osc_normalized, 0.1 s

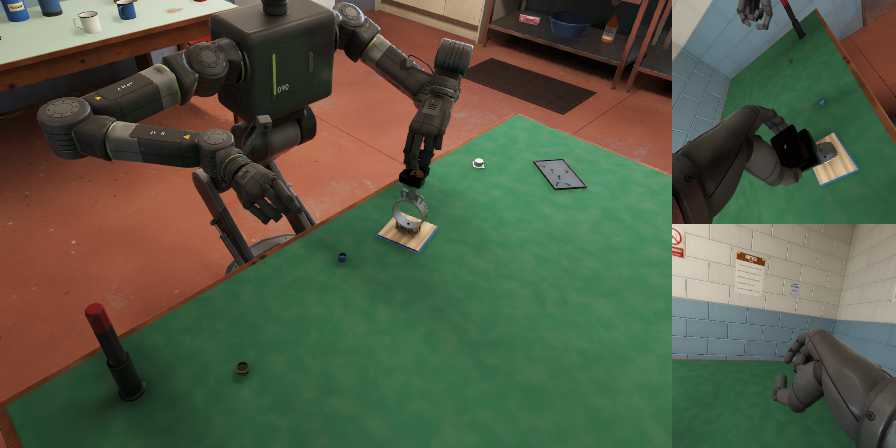R 530 -342 285, 74 30 -60, 67 -41 62, 9, tips 18 30 107, 18 65 108, 6 43 74, -10 40 66, -21 39 60. L 483 40 226, 3 2 -100, -28 96 1, 64, tips 15 -6 124, 24 -86 125, 6 -86 125, -10 -42 58, -21 -41 52. Base. Camera 1071 -754 835, -57 52 -64, 67 74 0

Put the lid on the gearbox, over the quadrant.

[0.000, 0.002, 0.001, 0.000, 0.000, 0.000, 0.81, 0.000, 0.000, 0.000, 0.000, 0.000, 0.000, 0.000, 0.000, 0.000, 0.000, 0.000, 0.000, 0.000, 0.000, 0.000, -0.001, -0.004, -0.044, 0.000, 0.000, 0.000, -0.04, 0.000, 0.000, 0.000, 0.000, 0.000, 0.000, 0.000, 0.000, 0.000, 0.000, 0.000, 0.000, 0.000, 0.000, 0.000, 0.000, 0.000, 0.000]
